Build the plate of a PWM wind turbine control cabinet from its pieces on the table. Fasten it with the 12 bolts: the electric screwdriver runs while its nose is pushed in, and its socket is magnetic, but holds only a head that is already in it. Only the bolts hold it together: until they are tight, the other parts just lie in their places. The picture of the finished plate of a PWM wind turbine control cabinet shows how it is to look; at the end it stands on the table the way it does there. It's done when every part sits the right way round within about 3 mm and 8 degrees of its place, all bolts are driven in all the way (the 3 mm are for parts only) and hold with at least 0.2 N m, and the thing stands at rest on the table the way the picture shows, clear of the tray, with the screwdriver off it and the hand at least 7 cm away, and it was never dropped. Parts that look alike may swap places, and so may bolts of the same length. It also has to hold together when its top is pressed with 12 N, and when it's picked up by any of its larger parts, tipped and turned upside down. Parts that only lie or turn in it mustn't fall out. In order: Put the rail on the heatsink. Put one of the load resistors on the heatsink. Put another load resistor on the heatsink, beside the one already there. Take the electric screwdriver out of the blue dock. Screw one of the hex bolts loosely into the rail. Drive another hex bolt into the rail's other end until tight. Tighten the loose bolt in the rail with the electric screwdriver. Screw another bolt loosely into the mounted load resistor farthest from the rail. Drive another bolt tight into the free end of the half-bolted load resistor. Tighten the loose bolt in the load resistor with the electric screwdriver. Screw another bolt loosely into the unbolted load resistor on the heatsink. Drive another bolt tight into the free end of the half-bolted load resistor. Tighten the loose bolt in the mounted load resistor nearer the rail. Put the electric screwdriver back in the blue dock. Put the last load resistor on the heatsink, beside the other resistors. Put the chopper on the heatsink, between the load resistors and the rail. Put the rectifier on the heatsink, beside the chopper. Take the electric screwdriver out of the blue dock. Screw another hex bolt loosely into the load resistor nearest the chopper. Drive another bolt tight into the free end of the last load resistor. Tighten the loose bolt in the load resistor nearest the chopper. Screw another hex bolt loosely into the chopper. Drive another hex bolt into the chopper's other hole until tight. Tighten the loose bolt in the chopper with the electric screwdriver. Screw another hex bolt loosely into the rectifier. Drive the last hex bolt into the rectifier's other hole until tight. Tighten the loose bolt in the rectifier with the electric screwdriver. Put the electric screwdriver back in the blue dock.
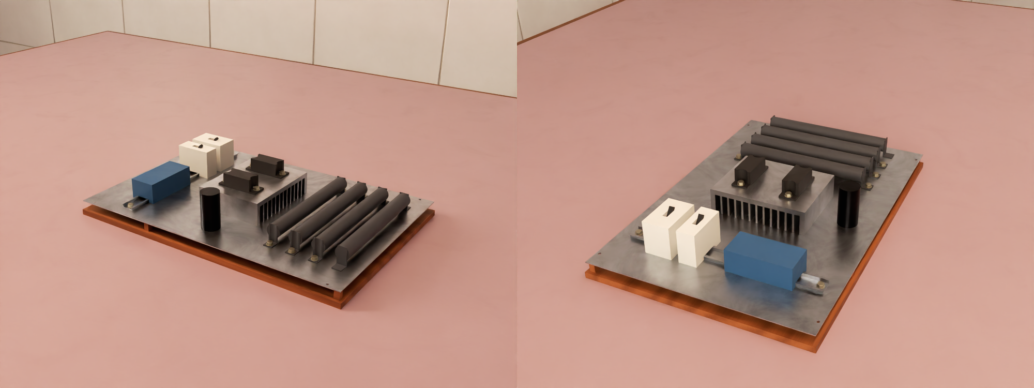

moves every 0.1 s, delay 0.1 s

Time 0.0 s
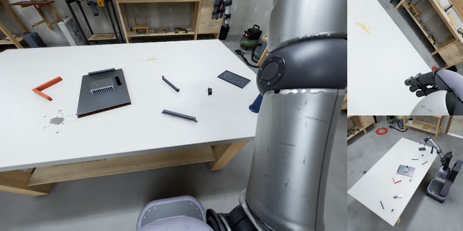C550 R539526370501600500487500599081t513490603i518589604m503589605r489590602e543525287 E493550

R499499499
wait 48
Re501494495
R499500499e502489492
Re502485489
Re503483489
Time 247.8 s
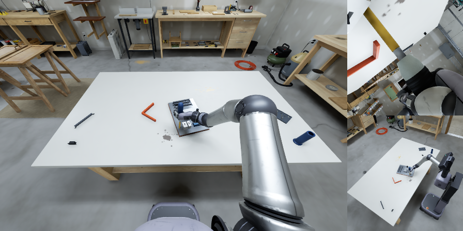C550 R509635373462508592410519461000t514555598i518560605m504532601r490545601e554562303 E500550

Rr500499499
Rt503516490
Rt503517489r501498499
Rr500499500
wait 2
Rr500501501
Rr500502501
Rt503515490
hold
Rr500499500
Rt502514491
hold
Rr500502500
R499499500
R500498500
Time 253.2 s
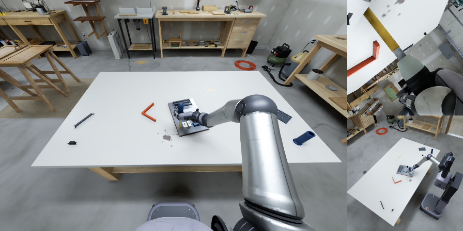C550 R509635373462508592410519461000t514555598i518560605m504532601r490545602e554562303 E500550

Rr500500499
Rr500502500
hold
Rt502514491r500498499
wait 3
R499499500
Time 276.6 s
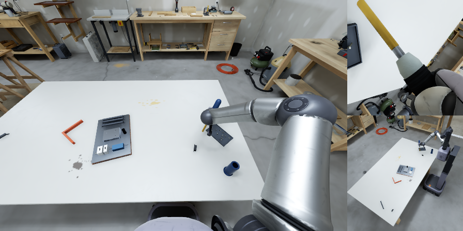C550 R568636363587544520463535586000t514556597i517560605m504532602r490544601e572554293 E500550

R514501503497513502500
R508500501498508501500t502515490
R504499500
hold
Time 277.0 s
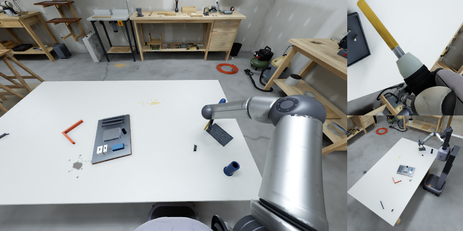C550 R573637364589546506475538589000t514555598i517560604m504532602r490544601e571556295 E500550

Rt502515491
R499498499501500501500
hold
Rt502517489i500494499
hold
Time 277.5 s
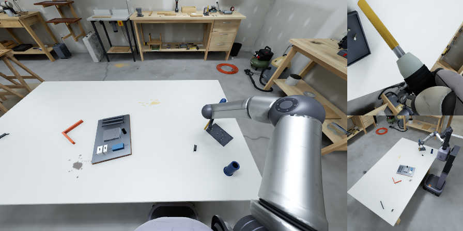C550 R573637364588546505475538589000t513554599i517560604m504532602r490544601e571556295 E500550

hold
hold
Ri499493499
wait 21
R500498498501500499500
R503498497502500497500
R507498496504499495500
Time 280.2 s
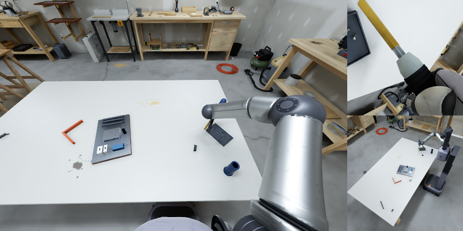C550 R573637364589546505475537589000t513555598i517561604m504533602r490544601e571556295 E500550

R513499495508498491500i500493499
R518499494511497488500
R522499492513497485500
R524498491513496484500e504509501
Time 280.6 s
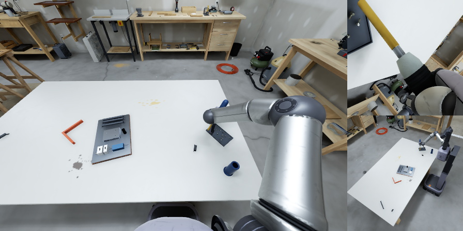C550 R578637363593536511477532592000t513555598i517561604m504533602r490544601e571556295 E500550

R524499491513496484500
R523499492513496485500
R519499493511497487500
R513498495509498490500
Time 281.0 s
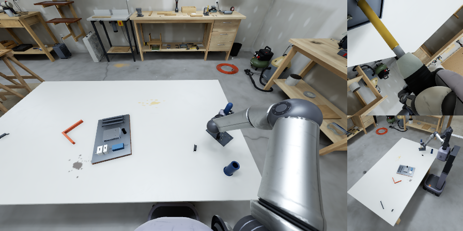C550 R586636361597517518478523595000t513555598i517561604m504533602r490544601e572559295 E500550

R507498497
R503498498503499496500
hold
hold
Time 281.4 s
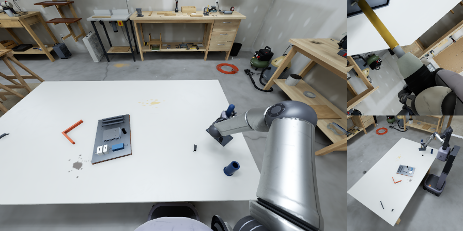C550 R589636360597509521478519596000t513555598i517561604m504533602r490544601e572561296 E500550

hold
Rt503516490
hold
hold
hold
Rt502517489
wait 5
R499499499
R500500499
R500502498
R500502498
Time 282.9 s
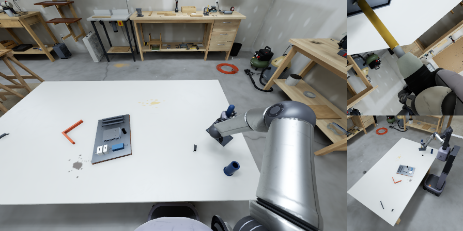C550 R589636360597508521478519596000t514555598i517561604m504533602r490544601e572561296 E500550

hold
R499500499
hold
R499500500500498501500
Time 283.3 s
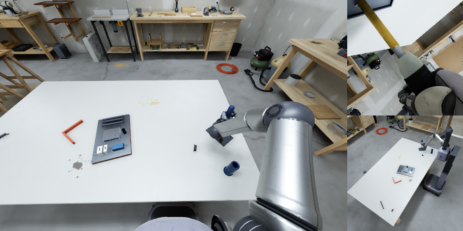C550 R589637360597508521478519596000t514555598i517561604m504533602r490544601e572562297 E500550

R498500502500495501500
R497499505500489500500m501494496
R495499509500482500500i501493499
R494499511500477500500e512496492
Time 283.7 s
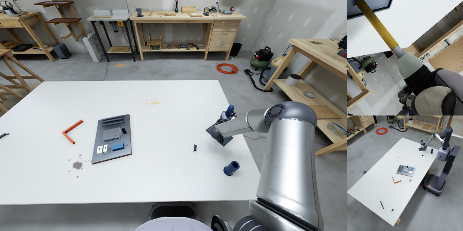C550 R589637361596509528471519594000t513555598i517561604m504532601r490544601e572562296 E500550

R493499512500475500500m501495498
R493499512500474500500t503517489
R493499512500474500500m501495497
R492499512500473500500m501494496
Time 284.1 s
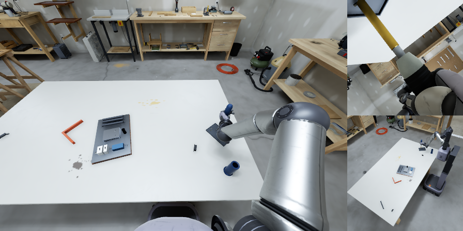C550 R587637366585508552447519583000t514555598i518560605m504533602r490544601e576560294 E500550

R491499511501473500500
R491499511501473500500
R491500511500474500500
R490500511500474500500i499493499
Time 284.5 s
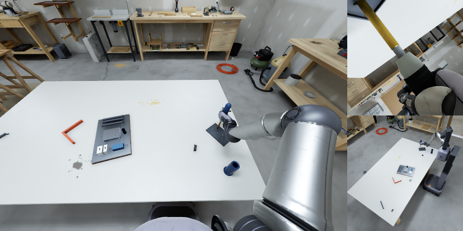C550 R584637370566508575425518564000t514555598i518560605m504532601r490544601e579560291 E500550

R490500510500474500500e511508494
R489500509500473500500
R490500509500473500500
R489500509500473500500
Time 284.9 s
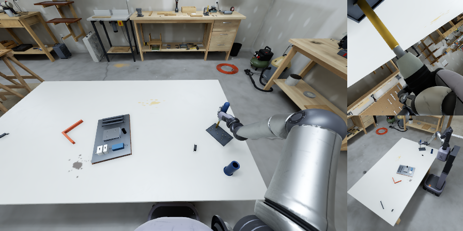C550 R580637375542508590410518540000t514555598i517560605m504532601r490544601e582561290 E500550

R488500508500474500500
R487499508500474500500
R487499507501473500500
R487499507501473500500
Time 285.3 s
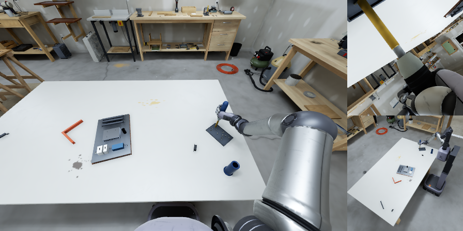C550 R576637378514508599402518513000t514555598i517560605m504532601r490544601e582565291 E500550

R488500506500474500500
R491500507500480500500
R494500508500486500500
R498500509
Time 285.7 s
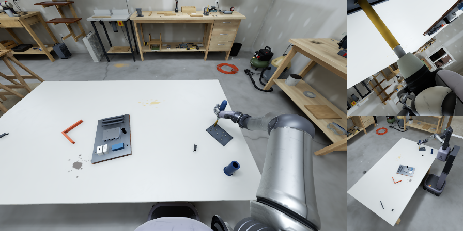C550 R572637380488509599402518487000t514555598i517560605m504532601r490544601e578571294 E500550

R501500509
R503499507
R503499505
Rm501495498
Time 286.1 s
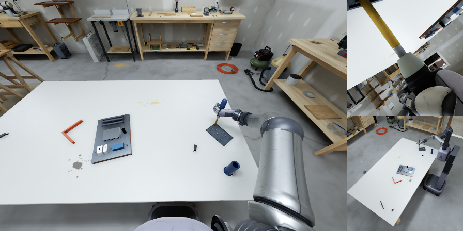C550 R572637383484509598403518482000t514555598i517560605m504532601r490544601e577576296 E500550

hold
hold
Rm501494496
Rm501493495
hold
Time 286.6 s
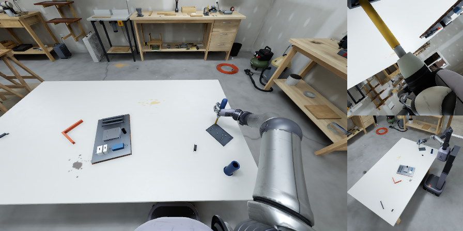C550 R573637383484509598403518482000t514555598i517560605m504533602r490544601e577577296 E500550

Rm501495497
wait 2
R500499500
R500497500
R499495499501500499500
R498492499
R497489498
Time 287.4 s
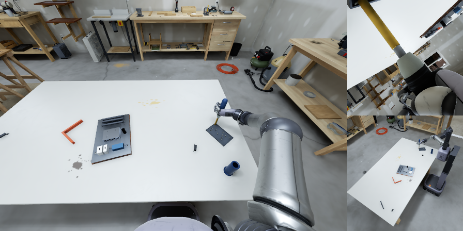C550 R573637383484509598403518483000t514555598i517560605m504532601r490544601e577577296 E500550

R497488496
hold
R498494497499499499500
R497498495499496497500
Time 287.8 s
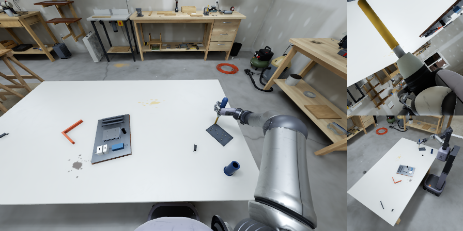C550 R572634383484508598403519483000t514555598i517560605m504532601r490544601e577573295 E500550

R495500493499493494500
R492501489498489491500
R490503486498485488500
R488504483497482486500
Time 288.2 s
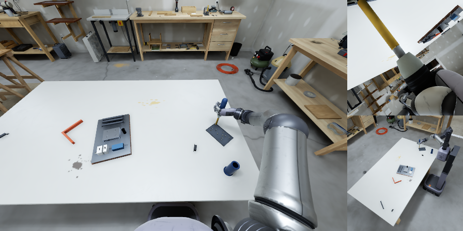C550 R571635381478510597406523477000t514555598i517560605m504532601r490544601e576572295 E500550

R487504482497481484500
R487504481497480484500
R486504481497480484500
R487505481497480484500
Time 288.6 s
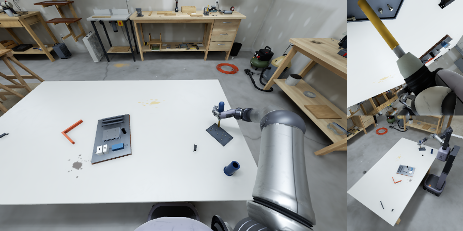C550 R567636376462517591417537458000t514555598i517560605m504532601r490544601e573570297 E500550

R487505482497480484500
R487504482497479484500
R487504483497479484500
R488504483498479483500
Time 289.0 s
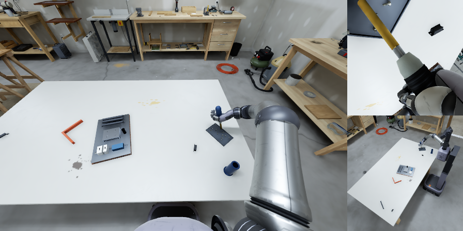C550 R563639370446528580436548440000t514555598i517560605m504532601r490544601e569567299 E500550

R488505483499480483500
R488505483501480484500e483488504
R487505482502480485500
R487504482505480485500
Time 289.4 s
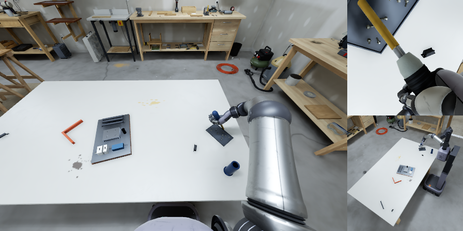C550 R559641364436539566460557428000t514555598i517560605m504532601r490544601e563565301 E500550

R486505482506480485500
R486505482507480485500
R485504482508479486500
R485505481508479486500m501496498
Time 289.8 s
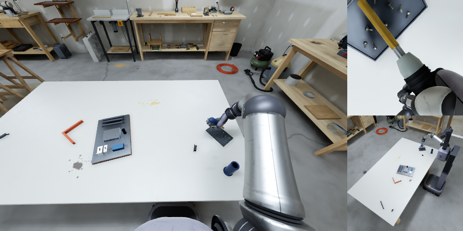C550 R554644359429546554487566426000t514555598i517560605m504532601r490544601e557560301 E500550

R485504481508479486500
R486505482508480486500
R486505483508480486500m501495497
R487507484508481487500
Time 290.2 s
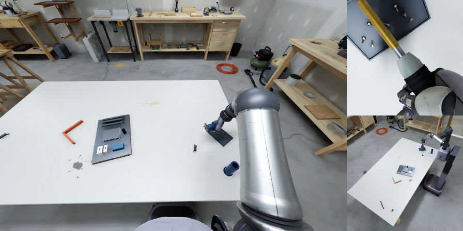C550 R550646353426552542513573433000t514555598i517560605m504533602r490544601e549555301 E500550

R488511485508482488500
R491516489507485490500
R494521493506488492500
R496525496505490494500e498512504
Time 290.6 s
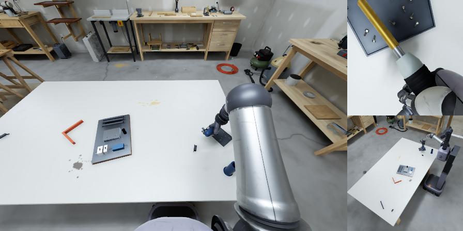C550 R546650348425559532535575444000t514555598i517560605m504533602r490544601e543552301 E500550

R498527498505491495500
R499524499504493496500
R499519499503495496500
R499512499502496497500
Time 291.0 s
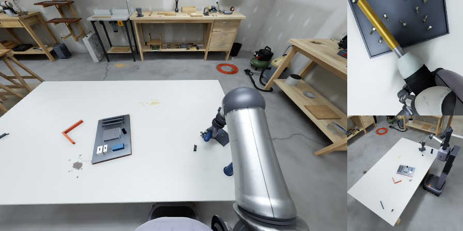C550 R545658347426561527545576453000t514555598i517560605m504533602r490544601e543556302 E500550

hold
R500502499501499499500
hold
hold
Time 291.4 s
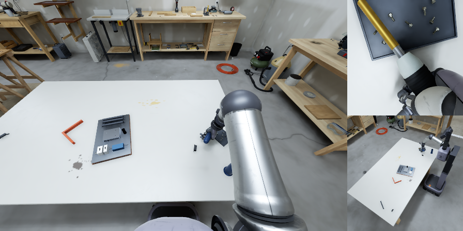C550 R545662347426562526548576456000t514555598i517560605m504533602r490544601e543558303 E500550

hold
hold
hold
hold
R499498499
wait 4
R499499499
R499500500
R499501501
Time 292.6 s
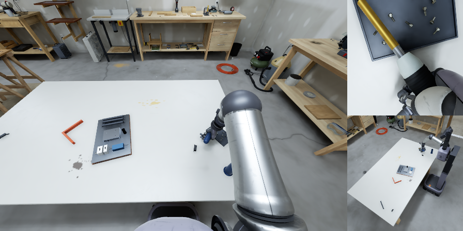C550 R545662348426562526548576456000t514555598i517560605m504533602r490544601e543558303 E500550

R499502501
R499502501
R498501501
hold
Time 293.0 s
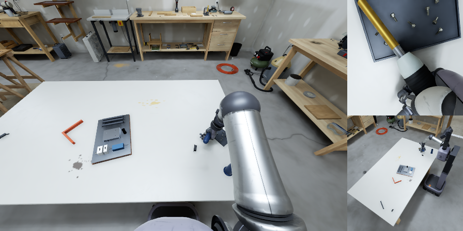C550 R545663348426562526548576456000t514555598i517560605m504533602r490544601e543560303 E500550

hold
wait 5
R500498500
R502499501
R503499502
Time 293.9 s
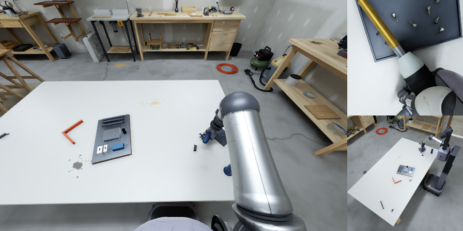C550 R545663349426562526548576456000t514555598i517560605m504533602r490544601e543560303 E500550

hold
hold
hold
Rm501496498
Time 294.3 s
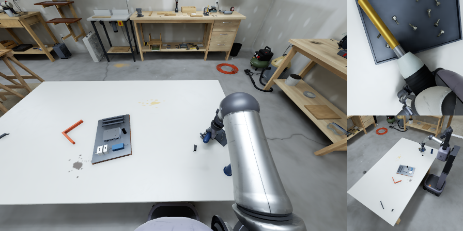C550 R546663349426562527548576456000t514555598i517560605m504533602r490544601e543561304 E500550

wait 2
Rm501495497
R498498499
R497498498500499500500
R496498498503501503500
R496498499507503508500
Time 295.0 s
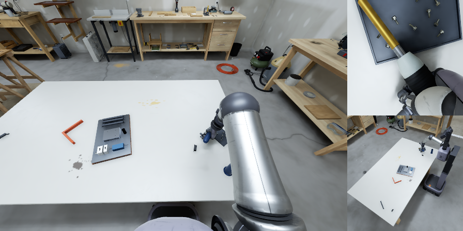C550 R546663349426562527548576456000t514555598i517560605m504533602r490544601e543560304 E500550

R499498500508504509500
R502497501506503507500
hold
R501498501
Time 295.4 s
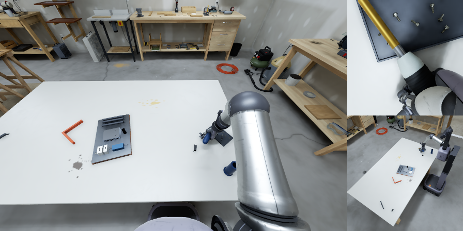C550 R545663349423554533540582460000t514555598i517560605m504533602r490544601e549559303 E500550

hold
hold
hold
hold
hold
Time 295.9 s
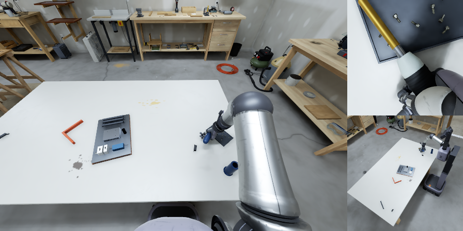C550 R546663350422552535538583460000t514555598i517560605m504533602r490544601e550559303 E500550

hold
R498499499
R497499498501500501500
R497498498504502505500
R498497499507504509500
R500496501507504508500
R502497502
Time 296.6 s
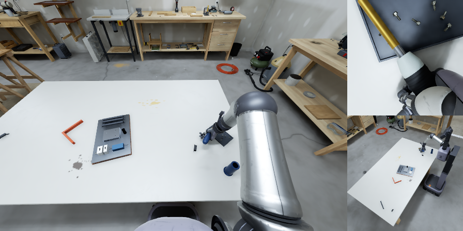C550 R545663350421548538534586463000t514555598i517560605m504533602r490544601e553559302 E500550

R501498501502501502500
hold
hold
hold
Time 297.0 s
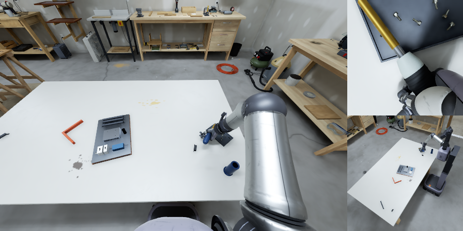C550 R546662350420542542529589465000t514555598i517560605m504533602r490544601e557559301 E500550

hold
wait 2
R499499500
R498499499
R497499498502501502500
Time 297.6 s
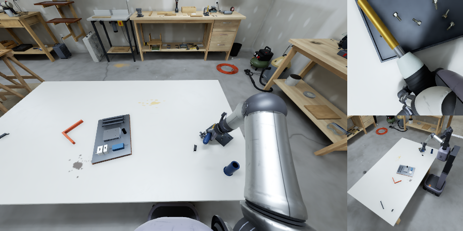C550 R546662350420542542529589465000t514555598i517560605m504533602r490544601e557559301 E500550

R497497499505503508500
R499495500507504510500
R502495501506503508500
R502497501
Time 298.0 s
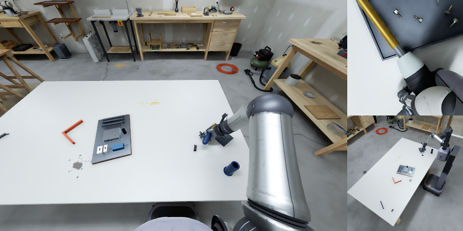C550 R545662350419535546523592469000t514555598i517560605m504533602r490544601e562559300 E500550

R501498501
hold
hold
hold
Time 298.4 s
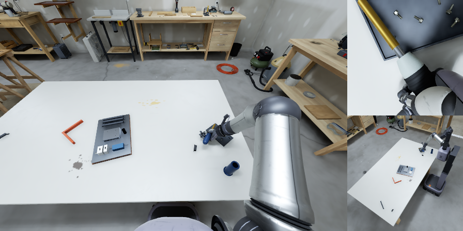C550 R546661351418531548518594471000t514555598i517560605m504533602r490544601e565560299 E500550

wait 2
Ri500493499
R499499500
R498499499500500500500
R498498499503501505500
R498496499506504510500
R500495500506504510500
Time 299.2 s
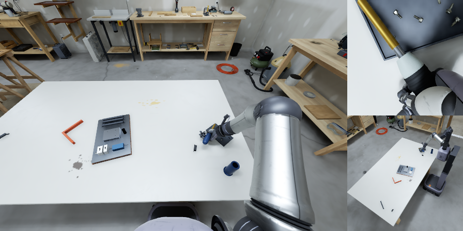C550 R545661351418529549517594472000t514555598i518560605m504533602r490544601e565560299 E500550

R502496501
R502497501502501503500
hold
hold
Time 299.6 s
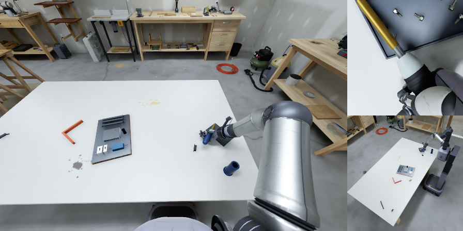C550 R545660351418519553508597477000t514555598i518560605m504533602r490544601e571562297 E500550

hold
hold
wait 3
R498499499e503500498
R497498498501500501500
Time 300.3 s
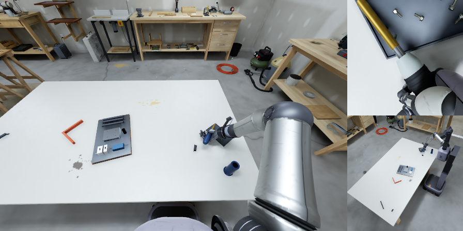C550 R546659351418519554507597477000t514555598i518560605m504533602r490544601e572562297 E500550

R497496499504502507500
R499495499506504510500
R501496500506504509500
R503496501
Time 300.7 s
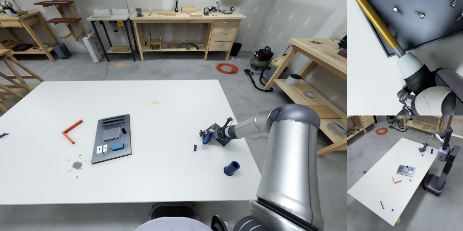C550 R545658351418512556501598480000t514555598i518560605m504533602r490544601e575563295 E500550

hold
hold
R500499501
hold
